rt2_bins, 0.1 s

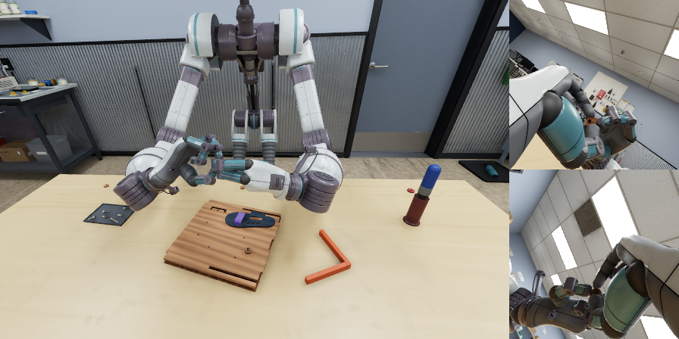R 783 2 290, 35 94 0, -47 18 86, 4, tips 24 40 133, 27 74 136, 8 55 81. L 782 -4 288, -35 -94 0, -81 30 -50, 4, tips 24 -41 133, 27 -76 135, 9 -55 81. Base. Camera 1233 127 550, -85 -9 -52, -8 100 -3

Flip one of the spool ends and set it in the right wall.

0 128 128 128 128 128 128 255 128 128 128 128 128 128 128 128 128 128 128 128 128 128 128 255 128 128 128 128 128 128 128 128 128 128 128 128
